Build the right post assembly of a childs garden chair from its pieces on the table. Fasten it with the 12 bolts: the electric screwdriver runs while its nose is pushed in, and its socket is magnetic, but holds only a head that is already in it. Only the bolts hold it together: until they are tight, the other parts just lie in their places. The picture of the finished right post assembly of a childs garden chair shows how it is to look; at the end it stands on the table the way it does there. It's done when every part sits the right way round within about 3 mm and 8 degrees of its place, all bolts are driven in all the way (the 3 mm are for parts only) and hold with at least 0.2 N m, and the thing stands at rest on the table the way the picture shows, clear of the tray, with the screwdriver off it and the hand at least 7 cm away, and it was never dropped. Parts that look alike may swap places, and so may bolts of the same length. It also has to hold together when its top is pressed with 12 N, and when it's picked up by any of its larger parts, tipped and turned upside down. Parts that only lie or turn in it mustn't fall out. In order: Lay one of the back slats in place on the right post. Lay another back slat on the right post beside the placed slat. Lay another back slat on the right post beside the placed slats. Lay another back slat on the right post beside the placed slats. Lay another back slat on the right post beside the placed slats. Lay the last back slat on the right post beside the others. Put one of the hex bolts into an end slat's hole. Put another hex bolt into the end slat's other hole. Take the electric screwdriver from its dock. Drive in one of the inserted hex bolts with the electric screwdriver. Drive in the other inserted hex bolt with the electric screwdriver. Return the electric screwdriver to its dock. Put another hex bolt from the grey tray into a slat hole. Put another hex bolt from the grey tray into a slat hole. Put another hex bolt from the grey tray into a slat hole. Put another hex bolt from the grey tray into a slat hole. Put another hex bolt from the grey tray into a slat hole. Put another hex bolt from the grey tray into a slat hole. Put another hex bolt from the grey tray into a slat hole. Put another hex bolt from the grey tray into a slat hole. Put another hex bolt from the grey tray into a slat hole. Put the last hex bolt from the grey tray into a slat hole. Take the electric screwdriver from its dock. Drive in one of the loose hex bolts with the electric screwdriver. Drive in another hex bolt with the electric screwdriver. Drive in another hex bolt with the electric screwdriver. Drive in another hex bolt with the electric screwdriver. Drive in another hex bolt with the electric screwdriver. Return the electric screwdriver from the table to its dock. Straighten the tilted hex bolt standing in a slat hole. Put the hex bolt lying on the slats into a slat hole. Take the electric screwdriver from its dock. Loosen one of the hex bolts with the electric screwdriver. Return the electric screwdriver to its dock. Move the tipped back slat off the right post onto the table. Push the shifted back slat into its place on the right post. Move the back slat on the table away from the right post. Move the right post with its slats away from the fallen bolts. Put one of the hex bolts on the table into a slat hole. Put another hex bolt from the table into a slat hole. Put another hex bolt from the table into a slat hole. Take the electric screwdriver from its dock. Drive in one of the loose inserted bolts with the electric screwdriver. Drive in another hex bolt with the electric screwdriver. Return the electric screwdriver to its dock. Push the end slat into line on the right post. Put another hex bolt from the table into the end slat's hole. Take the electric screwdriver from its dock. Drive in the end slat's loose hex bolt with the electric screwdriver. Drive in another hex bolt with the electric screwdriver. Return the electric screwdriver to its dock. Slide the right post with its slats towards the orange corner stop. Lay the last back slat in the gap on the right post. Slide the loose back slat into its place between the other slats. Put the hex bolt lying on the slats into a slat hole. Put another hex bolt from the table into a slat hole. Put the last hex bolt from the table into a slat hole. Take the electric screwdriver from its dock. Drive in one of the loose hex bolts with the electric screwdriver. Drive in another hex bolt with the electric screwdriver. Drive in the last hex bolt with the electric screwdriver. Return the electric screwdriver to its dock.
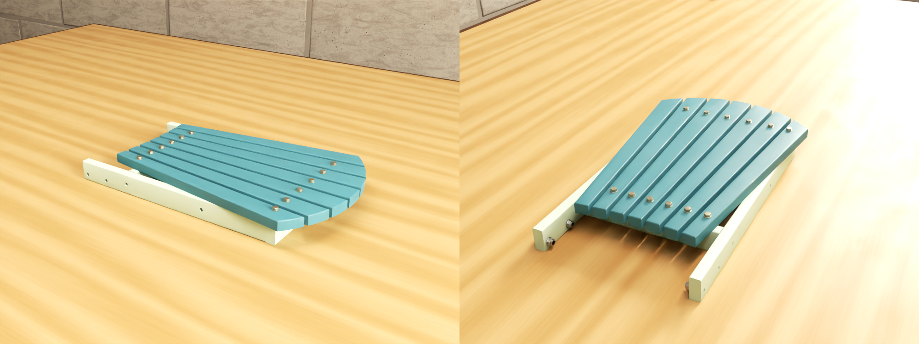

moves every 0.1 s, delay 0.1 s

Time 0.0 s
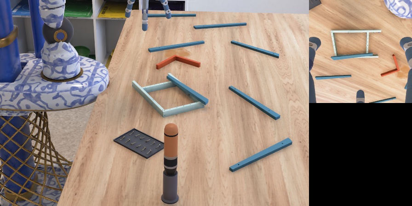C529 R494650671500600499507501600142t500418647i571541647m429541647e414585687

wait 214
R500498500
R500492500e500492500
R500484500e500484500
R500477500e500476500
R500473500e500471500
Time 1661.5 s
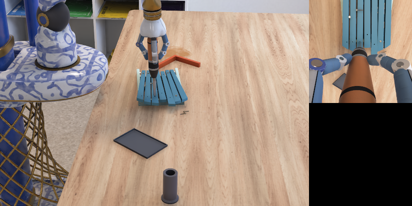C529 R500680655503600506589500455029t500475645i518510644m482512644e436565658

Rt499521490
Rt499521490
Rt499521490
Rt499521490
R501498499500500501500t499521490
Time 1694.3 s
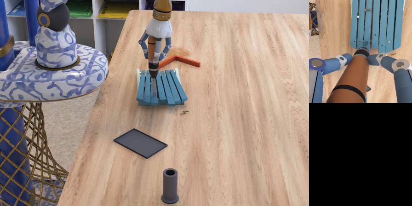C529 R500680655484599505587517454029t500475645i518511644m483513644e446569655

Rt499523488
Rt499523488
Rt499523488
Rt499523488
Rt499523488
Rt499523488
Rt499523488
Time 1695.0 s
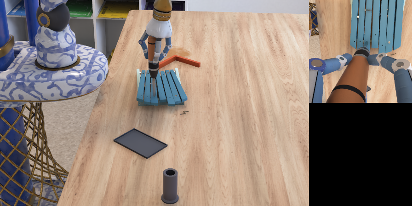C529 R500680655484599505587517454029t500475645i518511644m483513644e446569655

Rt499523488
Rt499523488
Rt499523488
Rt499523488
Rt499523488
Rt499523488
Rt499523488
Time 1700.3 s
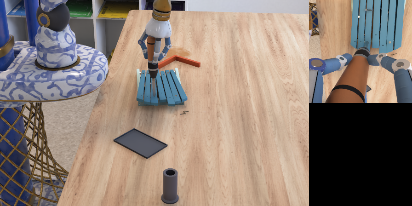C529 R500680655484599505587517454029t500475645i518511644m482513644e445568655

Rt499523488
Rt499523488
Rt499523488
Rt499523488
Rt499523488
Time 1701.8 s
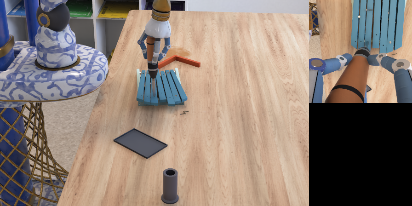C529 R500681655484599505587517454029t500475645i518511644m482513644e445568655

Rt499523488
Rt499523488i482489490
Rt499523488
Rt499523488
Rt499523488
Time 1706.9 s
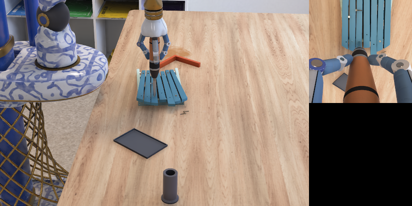C529 R501680656502600506589501455029t500477644i518512645m482514645e437565658

Rt499519491
Rt499519491
Ri478487485
Rt499518492
Rt499518492
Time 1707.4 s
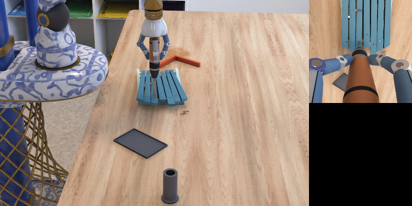C529 R501680656502600506589501455029t500477644i518512645m482514645e437565658

Rt499518492
Rt499518492
Rt499518492
Rt499518492
Rt499518492i477487485
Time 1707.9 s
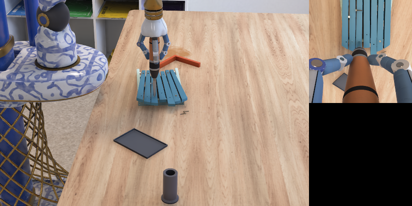C529 R501680656502600506589501455029t500476644i518512645m482514645e437565658

Rt499518492
Rt499518492
Rt499518492
Rt499518492m523483484
Rt499518492
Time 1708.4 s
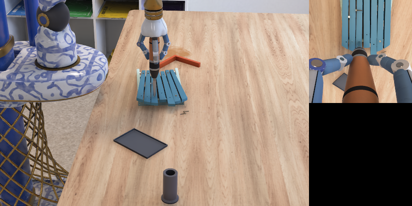C529 R501680656502600506589501455029t500476644i518512645m482513645e437565658

Rt499518492
Rt499518492i477487484
Rt499518492
Rt499518492
Rt499518492
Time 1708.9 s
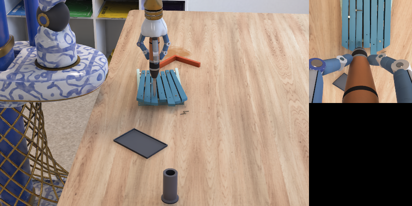C529 R501680656502600506589501455029t500476644i518512645m482513645e437565658

Rt499518492
Rt499518492
Rt499518493
Rt499518493
Rt499518492
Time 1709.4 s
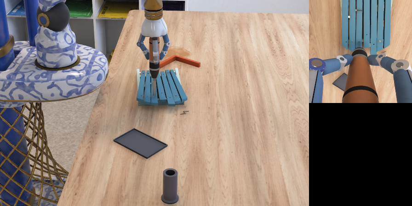C529 R501680656502600506589501455029t500476645i518512645m482513645e437565658

Rt499518492
Rt499518492
Rt499518492
Rt499518492
Rt499518492
Rt499518492
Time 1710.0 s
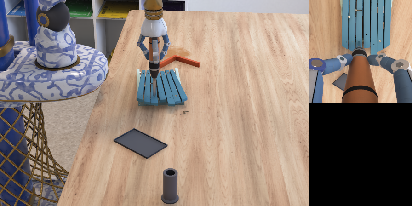C529 R501680656502600506589501455029t500476645i518512645m482513645e437565658

Rt499518492
Rt499518492
R501499500500500501500t499518492
R502499500500500502500t499518492
R502499500500500502500t499518492m524484484
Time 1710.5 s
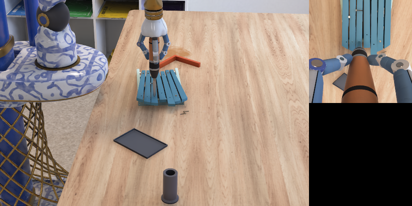C529 R501680656501600506589502455029t500476645i518512645m482513645e438565658

R502499500500500502500t499518492
R502499500500500502500t499518493i477487484
R502499500500500502500t499518493
R502498500500500502500t499518492
R501498500500500502500t499518492
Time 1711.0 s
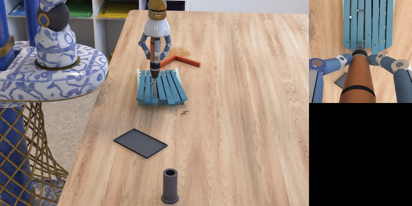C529 R502680656495600505589507455029t500476645i518511645m482513645e441567657

Rt499518492
Rt499518492i477487484
Rt499518492
Rt499518492
Rt499518492
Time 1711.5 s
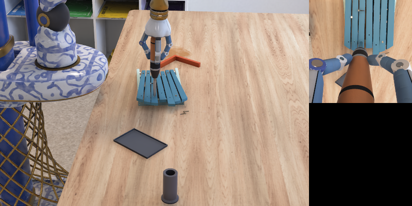C529 R502680656494600505589508455029t500476645i518511645m482513645e442567657

Rt499518492
Rt499518492
Rt499518492
Rt499518492
Rt499518492
Rt499518492
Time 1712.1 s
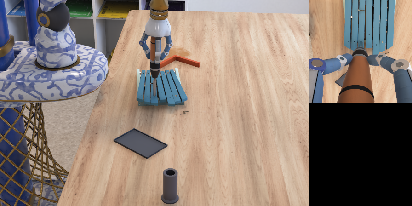C529 R502680656494600505589508455029t500476645i518511645m482513645e442567657

Rt499518492
Rt499518492
Rt499518492
Rt499518492
Rt499518492
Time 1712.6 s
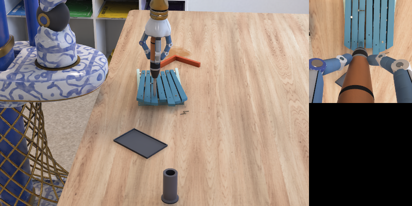C529 R502680656494600505589508455029t500476645i517511645m482513645e442567657

Rt499518492
Rt499518492
Rt499518492
Rt499518492
Rt499518493
Rt499518493
Rt499518492
Rt499518492
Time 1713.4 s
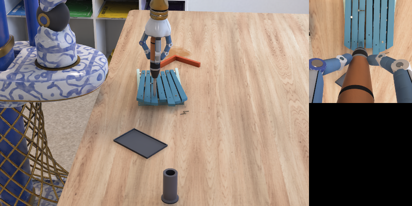C529 R502680656494600505589508455029t500475646i517511645m482513645e442567657

Rt499518492
Rt499518492
Rt499518492
Rt499518492
Rt499518492
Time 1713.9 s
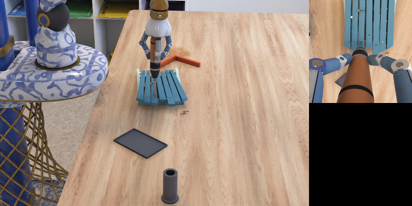C529 R502680656494600505589508455029t500475646i517511645m482513645e442567657

Rt499518492
Rt499518492
Rt499518492m524485484
R501500500t499518492e499504500
R501503500t499518492
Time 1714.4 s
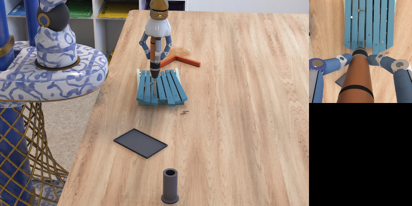C529 R502680656494600505589508455029t500475646i517511645m482513645e442567657

R500503500t499518492e499506500
R500498500t499518492e500499500
Rt499518492
Rt499518492
Rt499518492
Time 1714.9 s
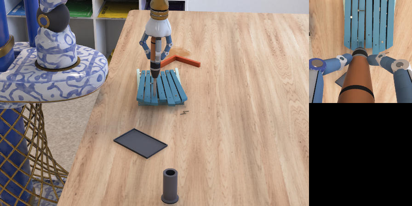C529 R502680656494600505589508455029t500476645i517511644m482513645e442568656

Rt499518492
Rt499518492
Rt499518492
Rt499518492
Rt499518492
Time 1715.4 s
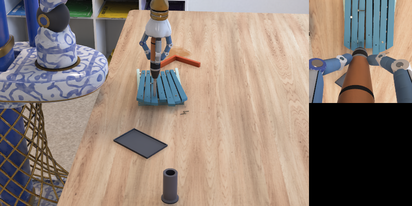C529 R502681656494600505589508455029t500476645i517511644m482513645e442568656

Rt499518492
Rt499518492
Rt499518492
Rt499518492
Rt499518492
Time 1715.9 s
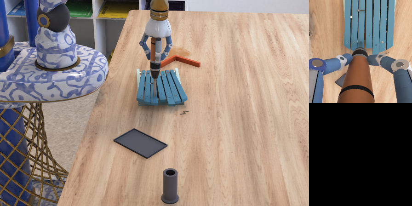C529 R502681656494600505589508455029t500476645i517511644m482513645e442568656

Rt499518492
Rt499518492
Rt499518492
Rt499518493
Rt499518493
Rt499518492
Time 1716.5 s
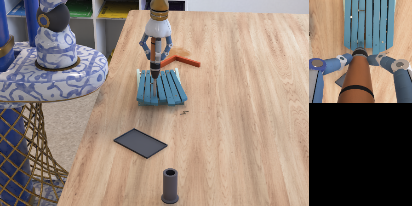C529 R502681656494600505589508455029t500475646i517511644m482513645e442568656

Rt499518492
Rt499518492
Rt499518492
Rt499518492
Rt499518492
Rt499518492
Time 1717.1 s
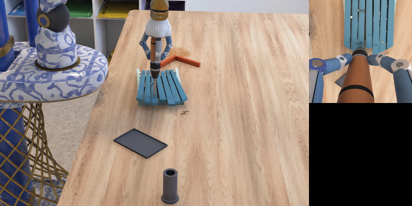C529 R502681656494600505589508455029t500475646i518511644m482513645e442568656

Rt499518492
Rt499518492
Rt499518492
Rt499518492m524484484
Rt499518492
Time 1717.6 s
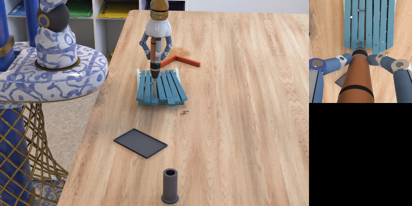C529 R502681656494600505589508455029t500475646i518511644m482513645e442568656

Rt499518492
Rt499518492
Rt499518492
Rt499518492
Rt499518492
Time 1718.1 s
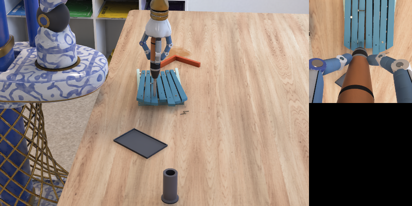C529 R502681656494600505589508455029t500475646i517511644m482513645e442568656

Rt499518492
Rt499518492
Rt499518492
Rt499518492
Rt499518492
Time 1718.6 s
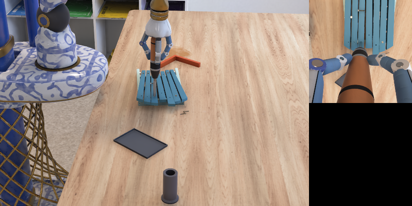C529 R502681656494600505589508455029t500475646i517511644m482513645e442568656

Rt499518492
Rt499518492i478487484
Rt499518492
Rt499518492
Rt499518492
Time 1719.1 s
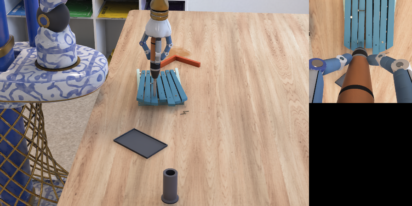C529 R502681656494600505589508455029t500475646i518511644m482513645e442568656

Rt499518492
Rt499518492
Rt499518492
R500500500t499518492
R500502500t499518492
